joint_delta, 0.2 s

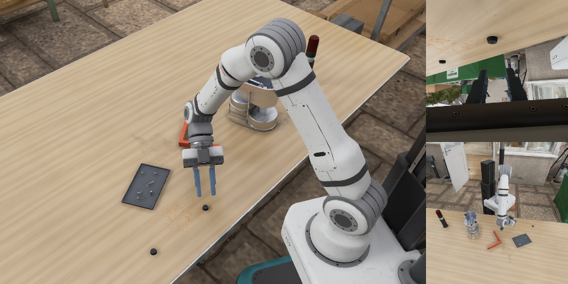R joints 55 36 115 36 80 20, 359 -204 826, 12 83 -54, -99 14 0, 28. Torso joints 380. Base. Camera 508 372 1679, -19 -65 -74, -96 27 1

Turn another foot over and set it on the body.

R501537502520486479500 B500500500
